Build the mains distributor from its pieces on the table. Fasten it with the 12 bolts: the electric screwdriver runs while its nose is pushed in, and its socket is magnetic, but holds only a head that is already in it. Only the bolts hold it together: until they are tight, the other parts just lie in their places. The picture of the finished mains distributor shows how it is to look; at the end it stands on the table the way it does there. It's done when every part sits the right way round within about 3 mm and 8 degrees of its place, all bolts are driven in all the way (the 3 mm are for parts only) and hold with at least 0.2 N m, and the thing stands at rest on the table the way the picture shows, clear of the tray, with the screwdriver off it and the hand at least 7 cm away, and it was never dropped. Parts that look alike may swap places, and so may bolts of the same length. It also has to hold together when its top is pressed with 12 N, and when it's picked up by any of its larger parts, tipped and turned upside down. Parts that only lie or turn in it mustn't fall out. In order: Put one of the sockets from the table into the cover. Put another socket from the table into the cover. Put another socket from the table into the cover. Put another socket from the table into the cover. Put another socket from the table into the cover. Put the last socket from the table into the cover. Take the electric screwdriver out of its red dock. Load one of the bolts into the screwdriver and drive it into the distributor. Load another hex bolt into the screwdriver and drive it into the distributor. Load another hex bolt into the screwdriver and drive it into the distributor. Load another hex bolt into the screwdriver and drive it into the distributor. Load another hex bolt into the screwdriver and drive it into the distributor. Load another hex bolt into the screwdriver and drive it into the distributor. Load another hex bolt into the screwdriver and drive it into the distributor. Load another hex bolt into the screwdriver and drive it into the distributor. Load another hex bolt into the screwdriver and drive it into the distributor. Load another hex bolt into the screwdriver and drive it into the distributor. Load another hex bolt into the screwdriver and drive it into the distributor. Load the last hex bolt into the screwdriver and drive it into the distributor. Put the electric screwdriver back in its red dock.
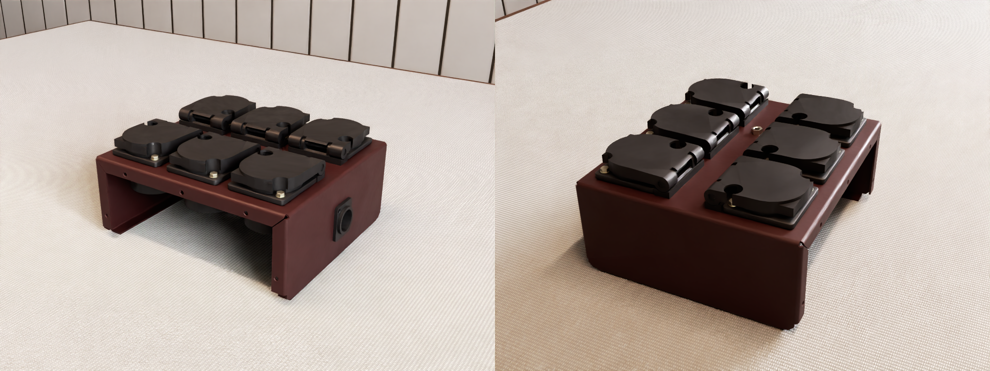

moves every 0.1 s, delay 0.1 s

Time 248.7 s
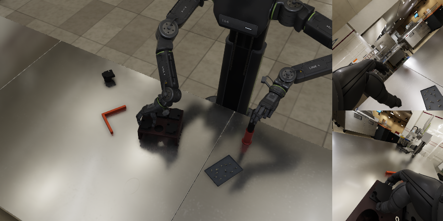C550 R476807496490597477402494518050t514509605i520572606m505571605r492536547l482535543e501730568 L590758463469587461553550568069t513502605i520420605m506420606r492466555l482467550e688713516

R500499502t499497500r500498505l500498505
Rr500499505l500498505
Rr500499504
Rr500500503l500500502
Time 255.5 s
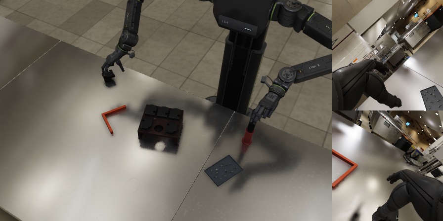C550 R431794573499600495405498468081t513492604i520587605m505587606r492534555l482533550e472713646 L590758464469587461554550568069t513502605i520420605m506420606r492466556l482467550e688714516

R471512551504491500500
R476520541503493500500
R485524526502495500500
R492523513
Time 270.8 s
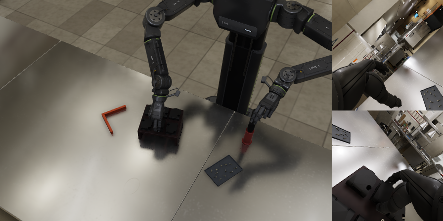C550 R491804493497600501478500402055t513508605i519575606m505576604r491536547l482535543e486721580 L590758463469587461553550568069t513502605i520420605m506420606r492466556l482467550e688715516

R499505501
R500504502
Rt500513499i500492500
hold
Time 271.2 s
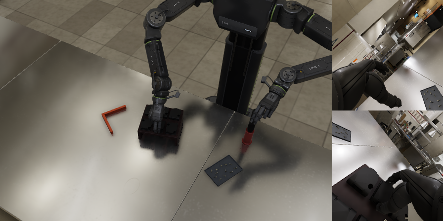C550 R491806493497600501478500402055t513508605i519575606m505576604r491536547l482535543e486723579 L590758463469587461553550568069t513502605i520420605m506420606r492466556l482467550e688715516

hold
Ri499492500
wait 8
Rt501513499
hold
hold
hold
hold
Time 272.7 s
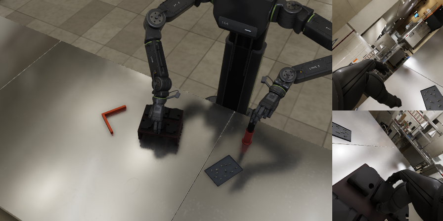C550 R491807493497600501478500402054t513508605i520575606m506576604r491536547l482535543e486723579 L590758463469587461553550568069t513502605i520420605m506420606r492466556l482467550e688715516

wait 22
Rt501512499
R500500501t501506500i499496500m500498500
Rt500499500i500501500m500501500
hold
Rt499499500i500502500m500502500
Rt500498500i500502500m500502500
Rt500497500i500503500m500503500
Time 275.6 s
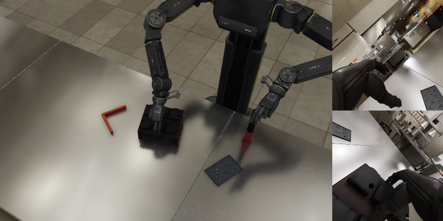C550 R491807493497600501478500402059t513506605i520577606m506577604r491536547l482535543e487724579 L590758463469587461553550568069t513502605i520420605m506420606r492466556l482467550e688715516

Rt500493500i500503500m500503500r500500501l500498502
Ri500501500m500501501r500498505l500499504
Rr500499504
Rr500499505l500500502
Rr500499504l500500501
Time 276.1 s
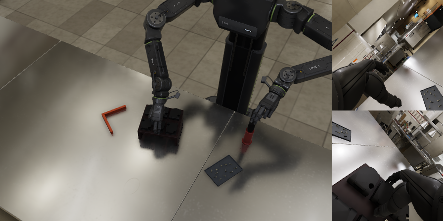C550 R491807493497600501478500402068t513499605i520580606m506580605r491535551l482534546e487724579 L590758463469587461553550568069t513502605i520420605m506420606r492466556l482467550e688715516

Rl500500501
Rr500500502l500500501
Rl500500501
Rl500500501
Rl500500501
Rl501500501
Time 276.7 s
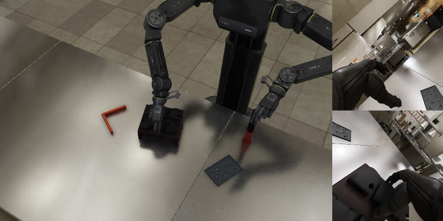C550 R491807493497600501478500402068t513499605i520580606m506580605r491534555l482533549e487724579 L590758463469587461553550568069t513502605i520420605m506420606r492466556l482467550e688715516

hold
hold
Rl500500501
hold
hold
Rl500499501
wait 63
R500498502
R500491502 L500493502
R500481503 L500484502
R499465504499500500500e492477507 L500469501
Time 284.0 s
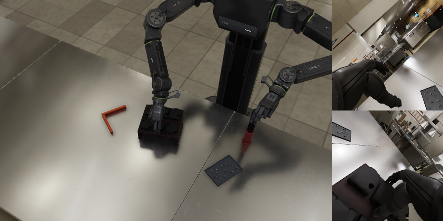C550 R491806493497600501478500402068t513499605i520580606m506580605r491534555l482533550e486723579 L590758463469587461554550568069t513502605i520420605m506420606r492466556l482467550e688715516

R497451505498501500500 L499457501
R495440511496501501500 L498450500
R492436517494502501500e479465530 L497451501
R489436526491503502500 L497458501e498493498
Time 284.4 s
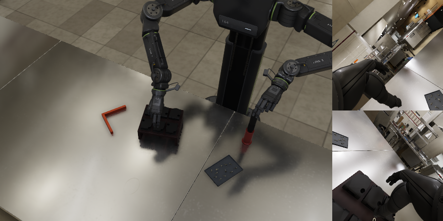C550 R490793494496600499478498403068t513499605i520580606m506580605r491534555l482533550e482714584 L590746463469587461553550568069t513502605i520420605m506420606r492466556l482467550e689710517

R486439533489504502500e476473549 L497467501
R484443538487504503500 L498481502
R483443540486504503500
R483444542486505503500
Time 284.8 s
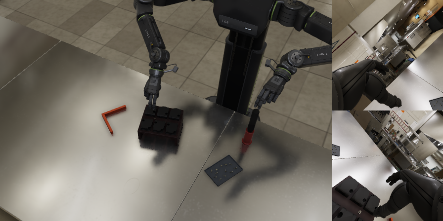C550 R486772503493599487474486404068t513499605i520580606m506580605r491534555l482533550e474705600 L589734463469587461554550568069t513502605i520420605m506420606r492466556l482467550e689708517

R482445543485505503500
R482445543485505504500
R482445542485505504500
R483448540486504503500
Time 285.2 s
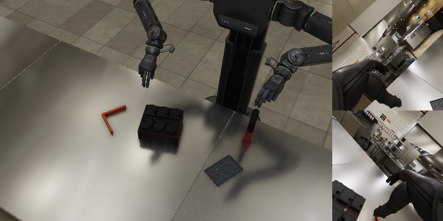C550 R480753516488595471470468410068t513499605i520580606m506580605r491534555l482533550e469703621 L589733463469587461554550568069t513502605i520420605m506420606r492466556l482467550e689708517

R484451537487504503500
R487461530490504503500
R490471522492503502500
R494483513
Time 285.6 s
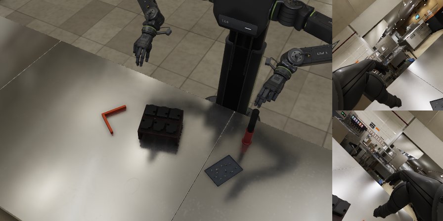C550 R474737528482589457467454418068t513499605i520580606m506580605r491534555l482533550e470704640 L589733463469587461554550568069t513502605i520420605m506420606r492466556l482467550e689708516

hold
hold
hold
hold
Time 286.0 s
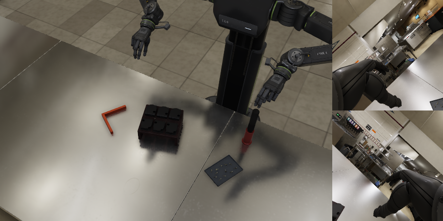C550 R472733531481587454467450420068t513499605i520580606m506580605r491534555l482533550e471704644 L589733463469587461554550568069t513502605i520420605m506420606r492466556l482467550e688708516

L501499501
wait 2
R501503501 L501504501
R501511501e500512499 L501511501e499512499
R501520501e500522499 L501520501e499522499
R501529501e500531499 L500528501e499531499
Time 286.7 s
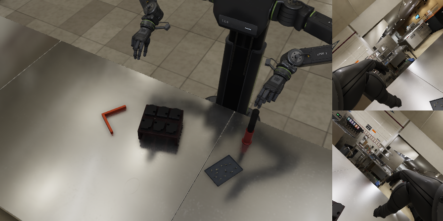C550 R472734531481587454467450420068t513499605i520580606m506580605r491534555l482533550e471705644 L589735463469587461554550568069t513502605i520420605m506420606r492466556l482467550e689708516

R500534501e500536499 L500534501e499536499
R500538501e500539500 L500538501e499539499
R500539501e500540500 L501539501e499540499
R501537501e500538499 L501536501e499538499
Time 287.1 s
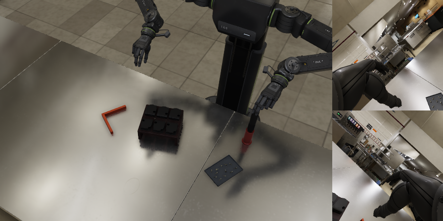C550 R472745531481587454467450420068t513499605i520580606m506580605r491534555l482533550e471716644 L589745463469587461554550568069t513502605i520420605m506420606r492466556l482467550e688720516

R501531501e500532499 L501531501e499533499
R501523501 L500524501
R500513501e500515500 L500514501e499515499
hold
